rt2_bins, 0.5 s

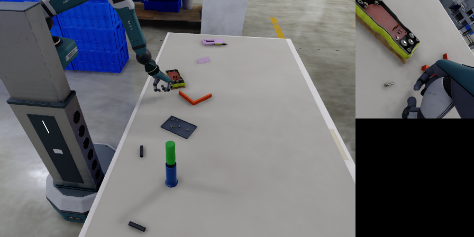R 173 -497 785, -13 12 -98, 33 -93 -16, 8, tips 18 31 106, 18 64 108, 6 43 74. Base. Camera -894 -726 1551, 74 10 -66, 13 -99 0

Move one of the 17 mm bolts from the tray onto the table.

0 127 128 128 124 130 135 234 128 128 128 128 128 128 128 128 128 128 128 128
